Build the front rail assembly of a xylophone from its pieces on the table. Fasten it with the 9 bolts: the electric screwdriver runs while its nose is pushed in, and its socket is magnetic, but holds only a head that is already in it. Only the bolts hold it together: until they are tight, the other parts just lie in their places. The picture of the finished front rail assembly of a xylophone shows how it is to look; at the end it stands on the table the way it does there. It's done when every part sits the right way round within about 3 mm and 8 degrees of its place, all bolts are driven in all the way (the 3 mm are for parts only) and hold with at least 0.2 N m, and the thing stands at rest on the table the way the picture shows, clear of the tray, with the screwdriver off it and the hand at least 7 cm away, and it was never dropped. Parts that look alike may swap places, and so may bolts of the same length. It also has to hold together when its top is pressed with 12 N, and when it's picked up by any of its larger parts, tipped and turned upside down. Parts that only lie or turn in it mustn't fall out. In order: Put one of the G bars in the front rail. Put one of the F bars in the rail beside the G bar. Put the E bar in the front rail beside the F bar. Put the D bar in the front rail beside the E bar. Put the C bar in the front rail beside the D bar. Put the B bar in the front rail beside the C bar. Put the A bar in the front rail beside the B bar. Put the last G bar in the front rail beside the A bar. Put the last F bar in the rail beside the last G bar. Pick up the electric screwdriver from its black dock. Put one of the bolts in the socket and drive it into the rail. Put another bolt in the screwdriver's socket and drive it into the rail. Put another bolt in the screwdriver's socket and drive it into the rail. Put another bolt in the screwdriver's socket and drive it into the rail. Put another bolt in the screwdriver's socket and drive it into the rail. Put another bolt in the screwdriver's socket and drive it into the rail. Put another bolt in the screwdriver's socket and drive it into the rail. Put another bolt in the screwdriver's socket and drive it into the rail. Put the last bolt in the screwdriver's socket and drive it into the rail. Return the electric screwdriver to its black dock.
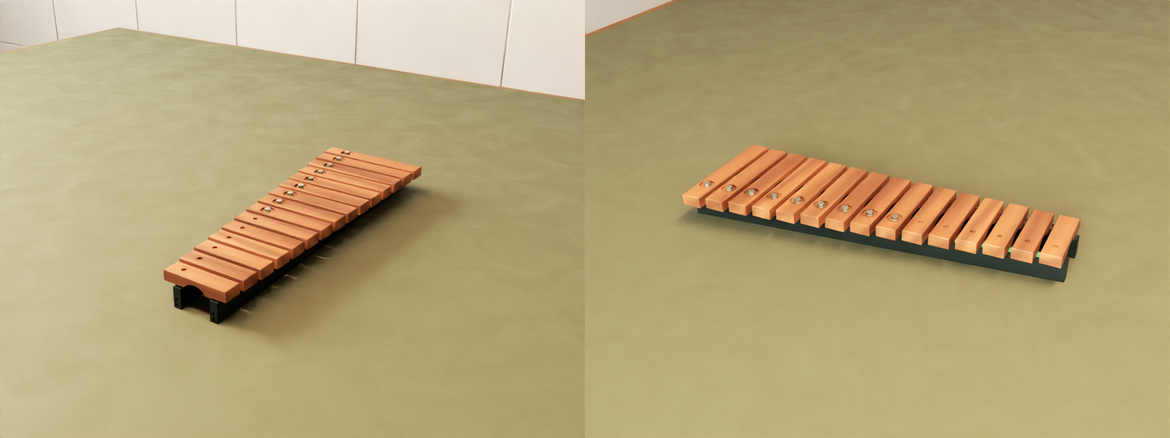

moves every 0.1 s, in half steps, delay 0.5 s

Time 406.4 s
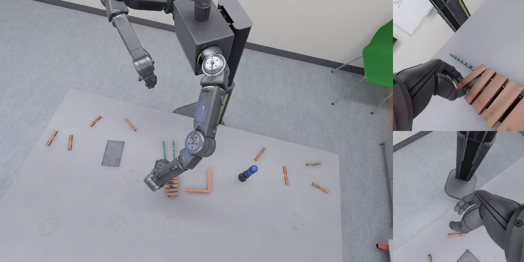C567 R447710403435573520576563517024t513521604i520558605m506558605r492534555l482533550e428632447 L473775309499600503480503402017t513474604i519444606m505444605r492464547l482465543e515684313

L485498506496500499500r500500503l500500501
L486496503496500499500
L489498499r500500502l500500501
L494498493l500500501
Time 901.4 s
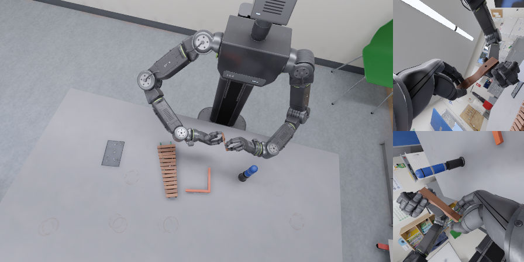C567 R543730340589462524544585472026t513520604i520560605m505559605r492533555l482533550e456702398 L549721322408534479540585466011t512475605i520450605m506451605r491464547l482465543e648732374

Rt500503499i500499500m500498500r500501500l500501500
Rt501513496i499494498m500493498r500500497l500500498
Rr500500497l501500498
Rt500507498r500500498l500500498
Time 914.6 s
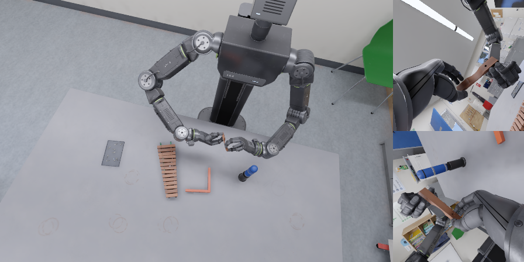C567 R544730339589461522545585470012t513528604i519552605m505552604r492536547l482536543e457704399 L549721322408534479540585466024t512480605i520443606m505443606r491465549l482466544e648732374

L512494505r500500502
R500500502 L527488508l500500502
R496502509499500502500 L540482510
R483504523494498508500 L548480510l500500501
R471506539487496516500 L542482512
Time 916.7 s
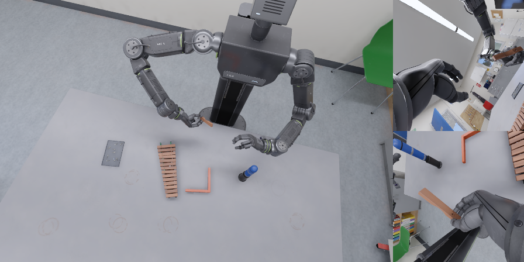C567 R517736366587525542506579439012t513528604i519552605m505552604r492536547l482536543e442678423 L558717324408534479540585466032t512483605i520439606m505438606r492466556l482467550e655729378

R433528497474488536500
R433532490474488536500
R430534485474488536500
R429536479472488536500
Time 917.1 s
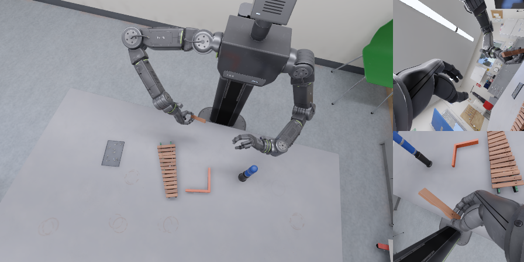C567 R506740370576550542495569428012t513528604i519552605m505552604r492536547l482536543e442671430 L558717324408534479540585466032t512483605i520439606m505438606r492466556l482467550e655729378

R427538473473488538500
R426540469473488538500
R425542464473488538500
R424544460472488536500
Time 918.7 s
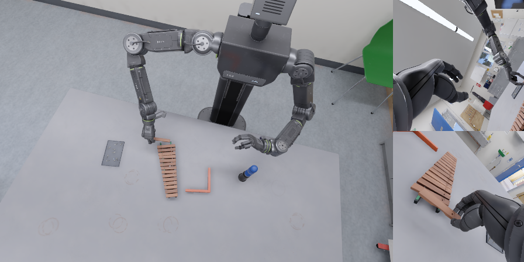C567 R455768349504600504489504401012t513528604i519552605m505552604r492536547l482536543e443677428 L558717324408534479540585466032t512483605i520439606m505438606r492466556l482467550e655729378

Rt502511497
hold
hold
hold
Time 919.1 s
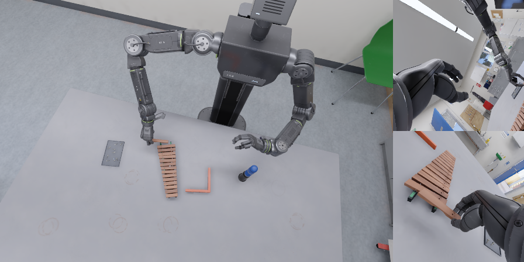C567 R452769348500600501490501400012t512528603i519552605m505552605r492536547l482536543e443678427 L558717324408534479540585466032t512483605i520439606m505438606r492466556l482467550e655729378

Rt501511496 B499503500
B496511500
B493516500
B494512501
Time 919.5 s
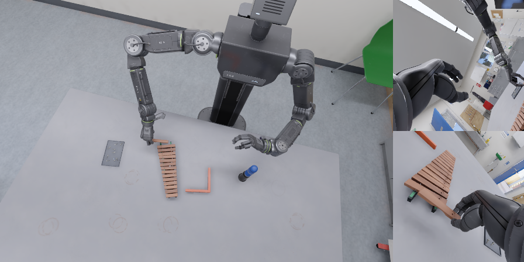C567 R452769348500600501490501401012t512528604i519552605m505552605r492536547l482536543e443678427 L558717324408534479540585466032t512483605i520439606m505438606r492466556l482467550e655729378

Ri500494499
hold
hold
hold
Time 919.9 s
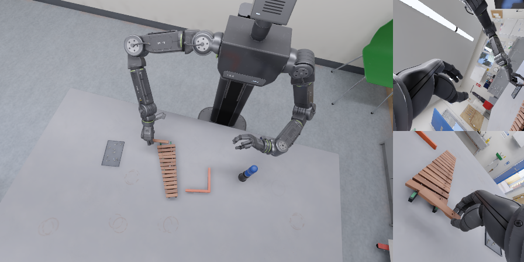C567 R453770348501600501490501401012t513528604i519552605m505552605r492536547l482536543e445678428 L558717324408535479540585466032t512483605i520439606m505438606r492466556l482467550e657729378

hold
hold
hold
hold
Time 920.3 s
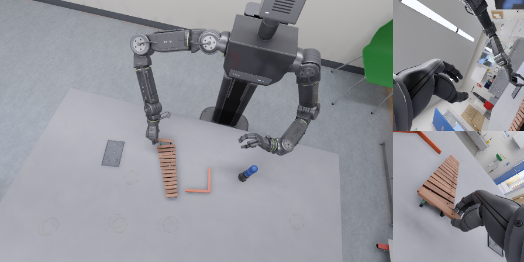C567 R459769348500600501490501400012t513528603i520552605m505552605r492536547l482536543e448678428 L564717325408534479539586466032t512483605i520439606m505438606r492466556l482467550e660729379

hold
hold
hold
hold
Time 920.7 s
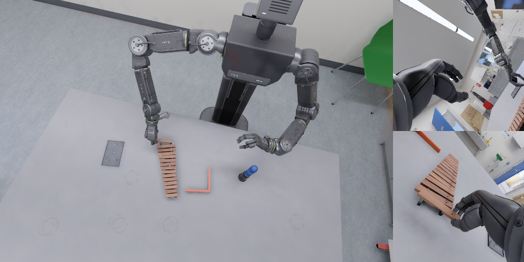C567 R458769348500600501490501400012t513528603i520552605m505552605r492536547l482536543e448678428 L563717325408534479540585466032t512483605i520439606m505438606r492466556l482467550e660729379

Rt502511497
hold
hold
Rm500494497
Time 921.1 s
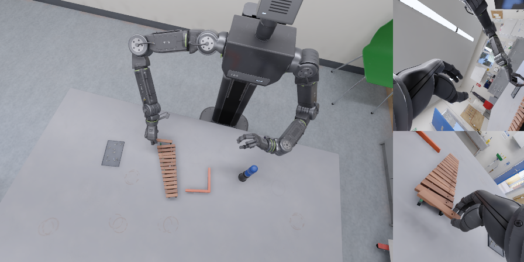C567 R458769348500600501490501400012t513528603i520552605m505552605r492536547l482536543e448678428 L563717325408534479540585466032t512483605i520439606m505438606r492466556l482467550e660729379

hold
hold
Rm499495498
hold
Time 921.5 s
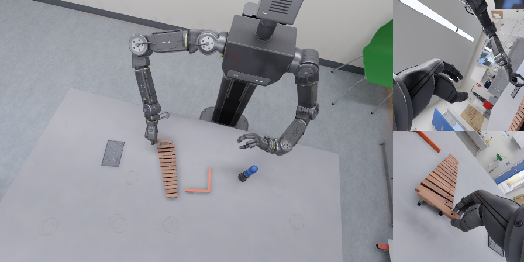C567 R458769348500600501490501400012t513528604i520552605m505552605r492536547l482536543e448678428 L563717325408534479540585466032t512483605i520439606m505438606r492466556l482467550e660729379

hold
Ri498493497
hold
hold
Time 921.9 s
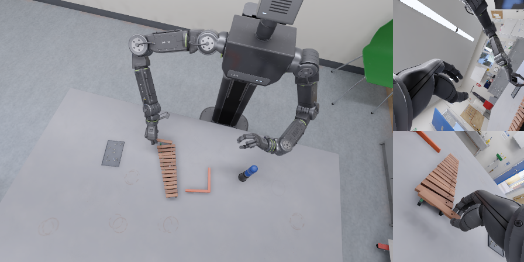C567 R458769348500600501490501400012t514528604i520552605m506552604r492536547l482536543e448678428 L563717325408534479540585466032t512483605i520439606m505438606r492466556l482467550e660729379

Rt500511496i499494498
hold
hold
hold
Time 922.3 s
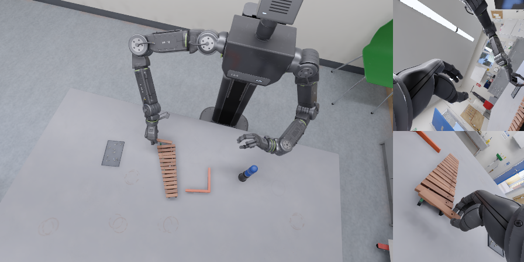C567 R458769348500600501490501400012t514528604i520552605m505552605r492536547l482536543e448678428 L563717325408534479540585466032t512483605i520439606m505438606r492466556l482467550e660729379

hold
hold
hold
hold
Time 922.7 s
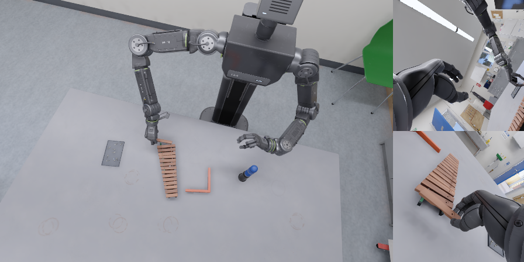C567 R458769348500600501490501400012t513527604i519552605m505552605r492536547l482536543e448678428 L563717325408534479540585466032t512483605i520439606m505438606r492466556l482467550e660729379

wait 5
R500504502496498499500
R501508504491494496500
R501510506491494496500m500496498
R501510504493496496500
R501512504t500511496
R502514501
R506516500500496500500
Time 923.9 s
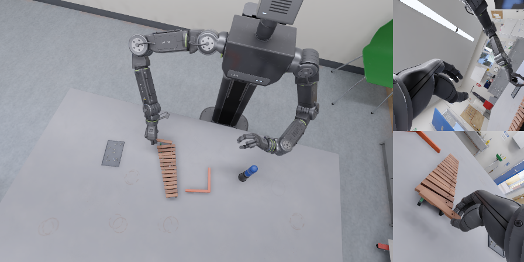C567 R458770348501600500491500400012t513527604i519552605m505552605r492536547l482536543e448678428 L563717325408534479540585466032t512483605i520439606m505438606r492466556l482467550e660729379

R510514498500494500500
R513510495500490500500
R516506492500488500500
R518502489500484498500
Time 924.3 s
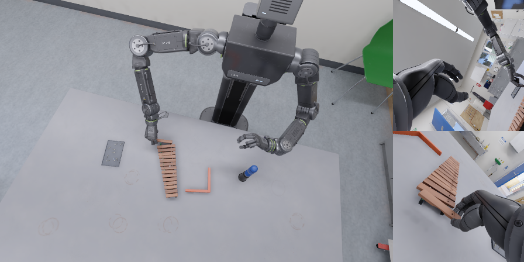C567 R458772349503600496493496400012t513528604i519552605m505552604r492536547l482536543e448679429 L563717325408534479540585466032t512483605i520439606m505438606r492466556l482467550e660729379

R518500489500484498500
hold
Rm500494498
R504498501t501507498
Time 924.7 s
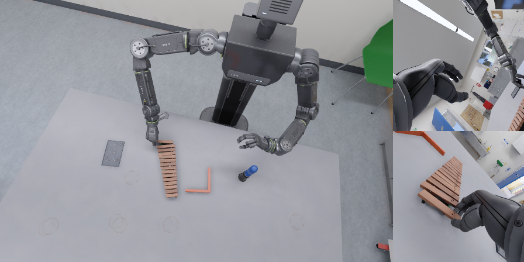C567 R459775348504600496497497400012t512528603i519552605m505552604r492536547l482536543e449681427 L563717325408534479540585466032t512483605i520439606m505438606r492466556l482467550e660729379

Ri500495499
hold
Rm500495498
Rt501508497
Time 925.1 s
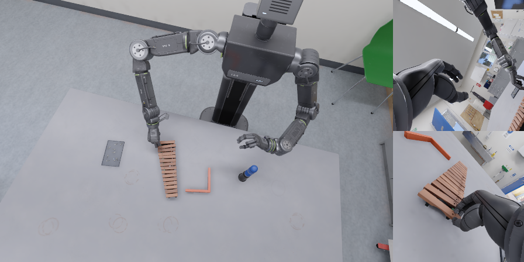C567 R461775346505600497505496400006t512531602i519550604m505551604r492536547l482536543e448681424 L563717325408534479540585466032t512483605i520439606m505438606r492466556l482467550e660729379

hold
hold
Rt501508498
Ri500495498
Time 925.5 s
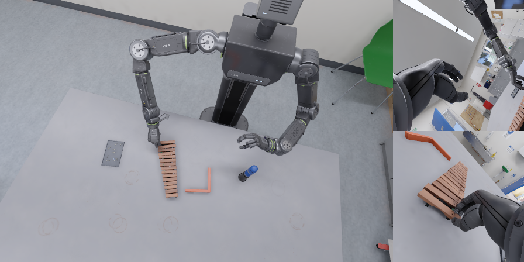C567 R462775346505600497505496400006t512531603i519549604m505550604r492536547l482536543e448681424 L563717325408534479540585466032t512483605i520439606m505438606r492466556l482467550e660729379

Rm499494498
Rt502509497
Rt502510497i499495499
hold
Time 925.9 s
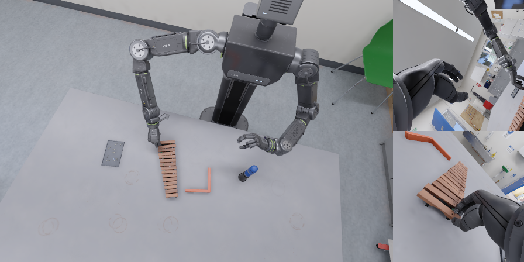C567 R462775346505600497505496400006t512531602i519549605m505550604r492536547l482536543e448681424 L563717325408534479540585466032t512483605i520439606m505438606r492466556l482467550e660729379

hold
Ri499494498m500494498
Rt502511497
hold
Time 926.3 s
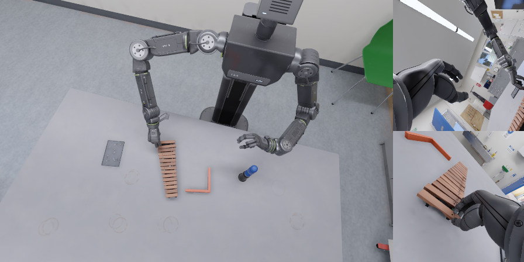C567 R462775346505600497505496400006t512530603i520548604m505550604r492536547l482536543e448681424 L563717325408534479540585466032t512483605i520439606m505438606r492466556l482467550e660729379

hold
Rt501511496
hold
hold
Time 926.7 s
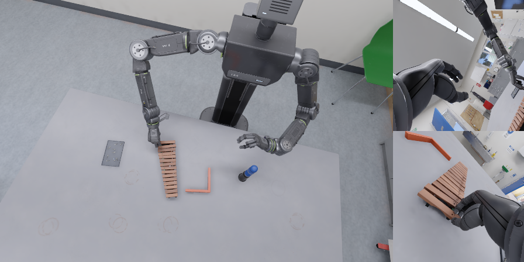C567 R462775346505600497505496400006t513531603i519549605m505549605r492536547l482536543e448681424 L563717325408534479540585466032t512483605i520439606m505438606r492466556l482467550e660729379

hold
hold
hold
hold
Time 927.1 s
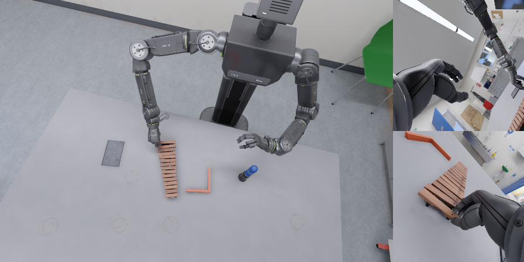C567 R462775346505600497505496400006t513530604i519549605m505549605r492536547l482536543e448681424 L563717325408534479540585466032t512483605i520439606m505438606r492466556l482467550e660729379

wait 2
Rt501508497i499496498m500496498
Rt500502499i500499499m500499499
Rt500499500i500501500m500501500
Rt500499500i500502500m500502500
Rt500498500i500502500m500503500
Rt500498500i500503500m500503500
Rt500495500i500505500m500505500r500499502l500499501
Rr500499504l500499504
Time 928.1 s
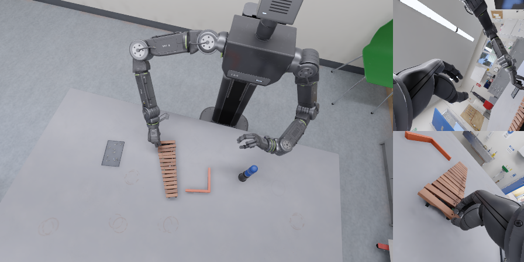C567 R462775346505600497505496400006t513530604i519549604m505549605r492536547l482536543e448681424 L563717325408534479540585466032t512483605i520439606m505438606r492466556l482467550e660729379

Rt500496501i500504501r500499504
Rr500499505l500499504
Rr500499504l500499503
R500498500t500499500r500499504l500499503
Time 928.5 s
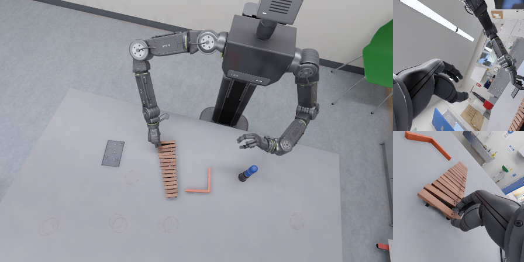C567 R462775346505600497505496400010t513528604i519551605m505552605r492536547l482536543e448681424 L563717325408534479540585466032t512483605i520439606m505438606r492466556l482467550e660729379

R496498499
R491498498
R487498499500502500500
R490498501502516501500l501499501
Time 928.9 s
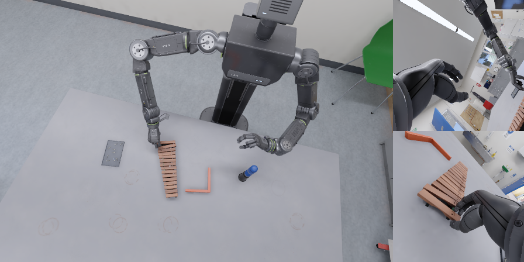C567 R462775346505600497505496400021t512523605i519556605m505556605r492535551l482534546e448681424 L563717325408534479540585466032t512483605i520439606m505438606r492466556l482467550e660729379

R492498502505534503500
R495498503505546505500
R496496501505550505500
R496496499505550505500
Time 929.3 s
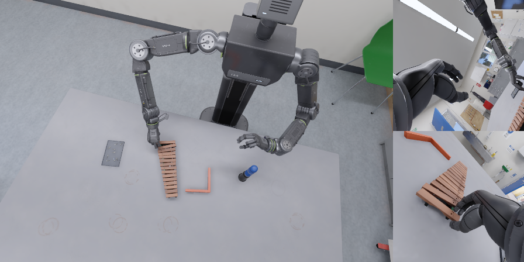C567 R461775346505600497505497400022t512522605i519557606m505556605r492534555l482533549e448681424 L563717325408534479540585466032t512483605i520439606m505438606r492466556l482467550e660729379

R498496499505546505500
R497498497503530505500
R499498496
R499498494500504502500
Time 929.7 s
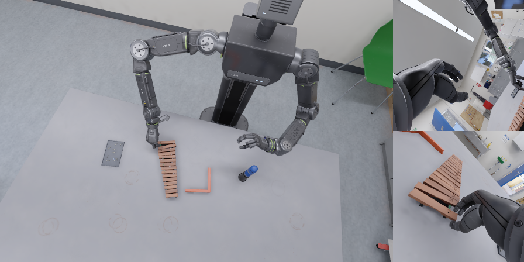C567 R459775346504600499490499401022t512522605i519557606m505556605r492534555l483532550e449683426 L563717325408534479540585466032t512483605i520439606m505438606r492466556l482467550e660729379

R499498494
R499498494
R499498494
hold
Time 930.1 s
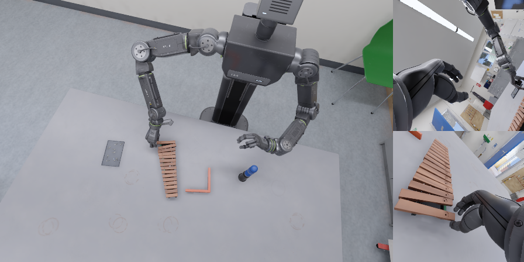C567 R458775346501600501466501406022t512522605i519557606m505556605r492534555l483532550e450686426 L563717325408534479540585466032t512483605i520439606m505438606r492466556l482467550e660729379

hold
R502500500
hold
hold
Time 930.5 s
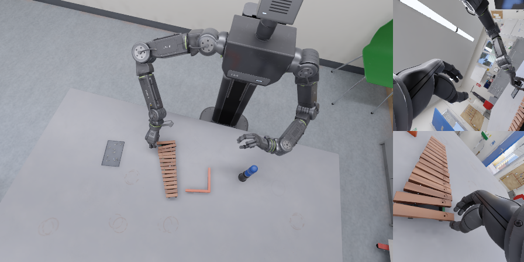C567 R457775345500600501462501407022t512522605i519557606m505556605r492534555l483532550e450687425 L563717325408534479540585466032t512483605i520439606m505438606r492466556l482467550e660729379

hold
hold
hold
hold
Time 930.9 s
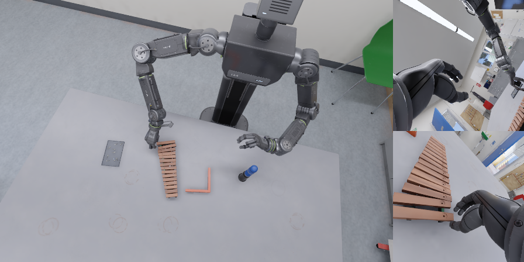C567 R457775344500600501462501407022t512522605i519557606m505556605r492534555l483532550e450687425 L563717325408534479540585466032t512483605i520439606m505438606r492466556l482467550e660729379

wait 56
R500490502
R500474502
R508462506
R530466519
R552476532
R569488542
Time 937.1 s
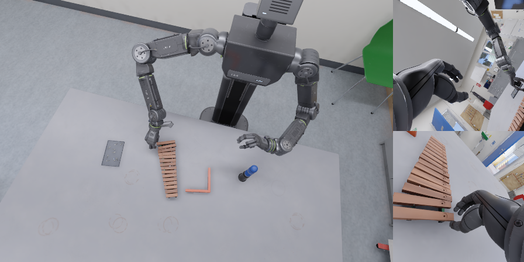C567 R457775344500600501462501407022t512522605i519557606m505556605r492534555l483532550e450687425 L563717325408534479540585466032t512483605i520439606m505438606r492466556l482467550e660729379

R574496545
R575498545
R571500544
R569504542
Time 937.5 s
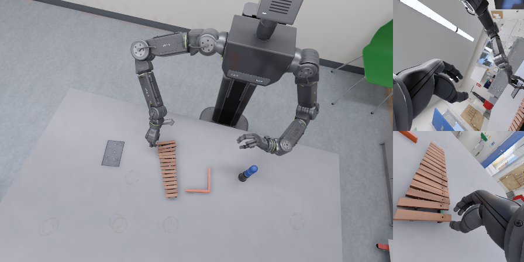C567 R460770346500600501462501407022t512522605i519557606m505556605r492534555l483532550e449684426 L563717325408534479540585466032t512483605i520439606m505438606r492466556l482467550e660729379

R560512534
R540524521
R523530509
R508526498
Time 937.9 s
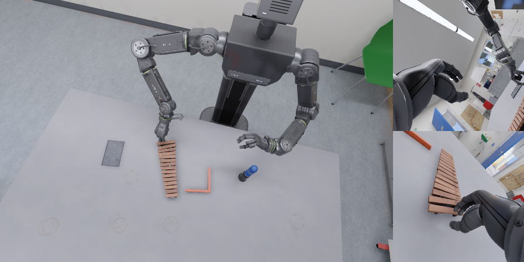C567 R472769353500600501462501407022t512522605i519557606m505556605r492534555l483532550e449683429 L563717325408534479540585466032t512483605i520439606m505438606r492466556l482467550e660729379

R504518493
R502508491
R503502489
R503500489e499504488
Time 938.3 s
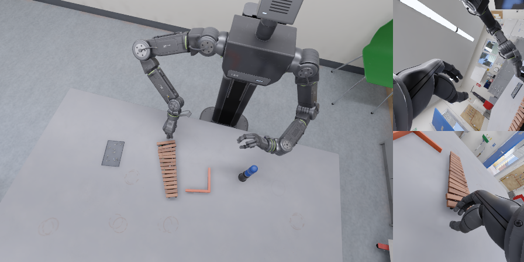C567 R481771358500600501462501407022t512522605i519557606m505556605r492534555l483532550e450686430 L563717325408534479540585466032t512483605i520439606m505438606r492466556l482467550e660729379

R502500491
hold
hold
R502498501
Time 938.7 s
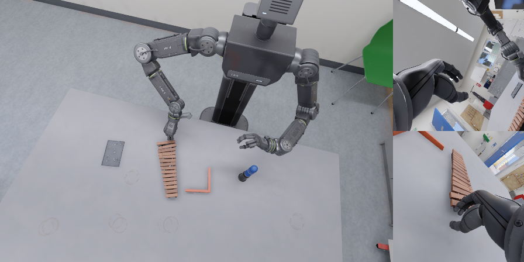C567 R481775357500600501462501407022t512522605i519557606m505556605r492534555l483532550e451689429 L563717325408534479540585466032t512483605i520439606m505438606r492466556l482467550e660729379

hold
hold
hold
hold
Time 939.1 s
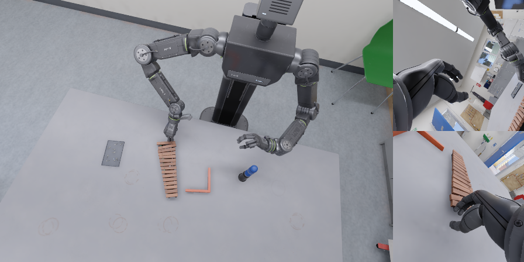C567 R482775355500600501462501407022t512522605i519557606m505556605r492534555l483532550e451690427 L563717325408534479540585466032t512483605i520439606m505438606r492466556l482467550e660730379

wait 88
R505498505
R519498510
R538498511
R557498506
R562498490
R545500468
R524500450
R506500445
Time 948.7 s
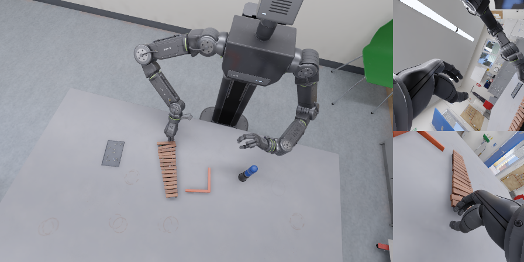C567 R482775355500600501462501407022t512522605i519557606m505556605r492534555l483532550e451690427 L563717325408534479540585466032t512483605i520439606m505438606r492466556l482467550e660730379

R499498455
R493498473
R491498488
R491498496
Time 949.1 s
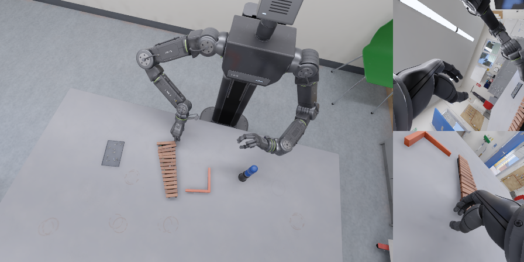C567 R492775355500600501462501407022t512522605i519557606m505556605r492534555l483532550e454696425 L563717325408534479540585466032t512483605i520439606m505438606r492466556l482467550e660730379

R492500500
R494500501
hold
hold
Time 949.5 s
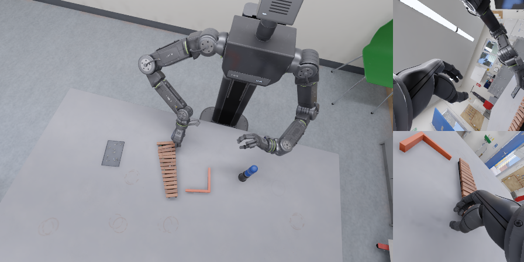C567 R492775346500600502462502407022t512522605i519557606m505556605r492534555l483532550e455700420 L563717325408534479540585466032t512483605i520439606m505438606r492466556l482467550e660730379

hold
hold
hold
hold
